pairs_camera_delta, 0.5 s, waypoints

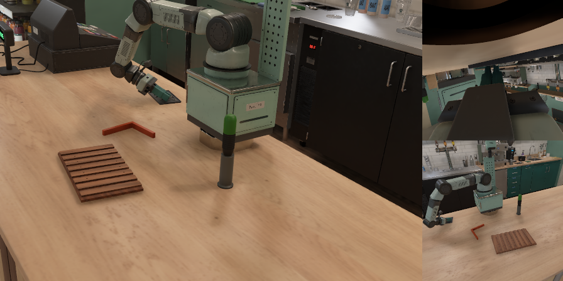R -185 -183 2103, 84 55 5, 20 -39 90, 6. Camera 736, 6 -91 -41

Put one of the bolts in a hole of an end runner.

position x=-17 y=-6 z=-59 rotation rx=+1.6 ry=+1.6 rz=+8.5 grip=-6
